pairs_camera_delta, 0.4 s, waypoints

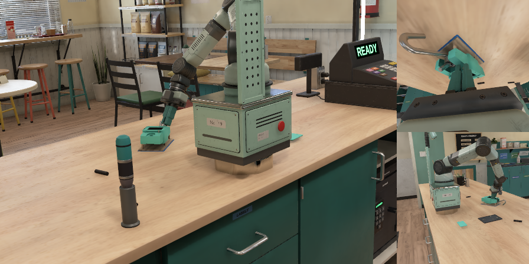R -124 -39 2009, -31 94 -15, 75 14 -65, 6. Camera 552, -5 -97 -26

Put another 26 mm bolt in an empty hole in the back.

position x=+0 y=+0 z=+0 rotation rx=+0.2 ry=+0.1 rz=-0.4 grip=+15
